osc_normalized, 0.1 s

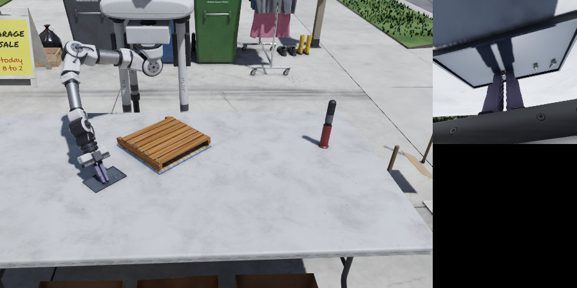R 804 -151 779, 42 39 -82, -68 74 0, 6. Base. Camera 2018 202 1727, -84 6 -54, 6 100 2

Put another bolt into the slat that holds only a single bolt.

[-0.024, 0.005, 0.041, -0.038, -0.030, 0.092, 1.00, 0.000, 0.000, 0.000]
